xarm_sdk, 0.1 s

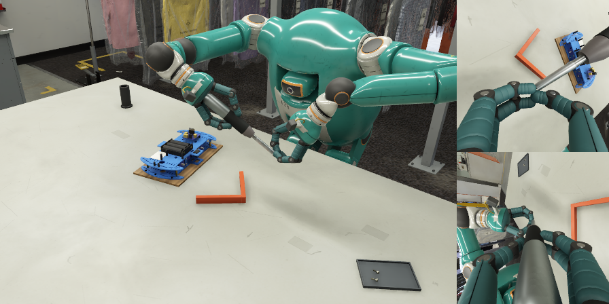R 548 74 217, -39 68 -62, 41 -48 -78, 21, tips 0 -19 145, 12 20 146, -12 19 146. L 487 174 118, 31 -53 -79, -24 -85 48, 0, tips 0 5 129, 12 -4 130, -12 -3 130. Base. Camera 1273 739 651, -64 -60 -48, -68 73 0
right.set_servo_cartesian([547.7, 74.5, 216.7, -128.8, -5.4, 34.3])
right.set_gripper_position(142)
right.move_thumb(0.0, -19.1, 144.8)
right.move_index(11.5, 19.6, 146.3)
right.move_middle(-11.5, 18.6, 146.1)
left.set_servo_cartesian([486.7, 174.0, 117.6, 148.7, -22.6, -2.4])
left.set_gripper_position(0)
left.move_thumb(0.0, 5.4, 128.6)
left.move_index(11.5, -4.0, 130.0)
left.move_middle(-11.5, -2.7, 130.1)
base.move(0.0, 0.0, 0.0)

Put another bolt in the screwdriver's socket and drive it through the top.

right.set_servo_cartesian([547.8, 74.9, 216.9, -128.8, -0.3, 30.2])
right.set_gripper_position(41)
right.move_thumb(0.0, 6.8, 132.7)
right.move_index(11.5, -4.4, 136.3)
right.move_middle(-11.5, -1.1, 138.2)
left.set_servo_cartesian([486.6, 174.1, 117.7, 148.7, -22.6, -2.4])
left.move_thumb(0.0, 4.1, 127.4)
left.move_index(11.5, -2.4, 128.8)
left.move_middle(-11.5, -1.0, 128.9)
